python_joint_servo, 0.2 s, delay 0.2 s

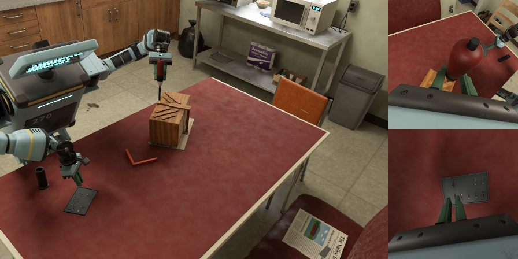R joints 140 30 -120 116 89 -55 -134, 471 -92 84, 15 16 -98, 62 -79 -3, 10. L joints 89 98 -22 109 126 -81 -20, 413 425 400, 52 -49 -70, -69 -73 0, 33. Torso joints 358. Base. Camera 1482 -586 1174, -51 63 -59, 73 68 8
right.servo_j([2.438, 0.524, -2.094, 2.023, 1.547, -0.957, -2.331])
right.gripper.move(0.010)
left.servo_j([1.562, 1.707, -0.385, 1.903, 2.192, -1.405, -0.352])
left.gripper.move(0.033)
torso.move(0.358)
base.move(0.000, 0.000, 0.000)

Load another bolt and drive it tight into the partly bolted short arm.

right.servo_j([2.362, 0.454, -2.151, 1.880, 1.669, -1.058, -2.443])
left.servo_j([1.698, 1.932, -0.703, 1.762, 2.370, -1.418, -0.718])
left.gripper.move(0.023)
torso.move(0.359)
